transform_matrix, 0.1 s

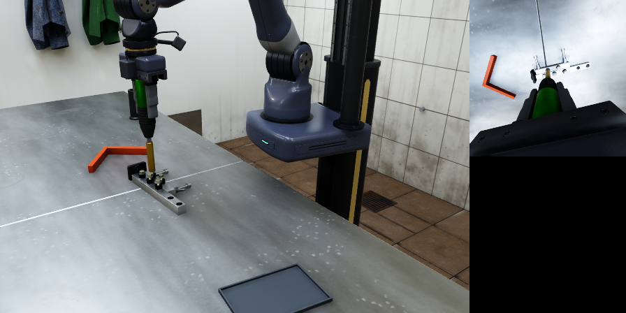R 531 214 946, -1 -1 -100, -35 94 0, 36. Base. Camera 699 1122 1218, -35 -85 -39, -92 38 0
matrix: -0.937 -0.348 -0.014 0.531 -0.348 0.937 -0.006 0.214 0.015 0.000 -1.000 0.946; gripper: 0.036
base: 0.000 0.000 0.000

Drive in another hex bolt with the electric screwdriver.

matrix: -0.937 -0.348 -0.014 0.531 -0.348 0.937 -0.006 0.214 0.015 0.000 -1.000 0.945; gripper: 0.000
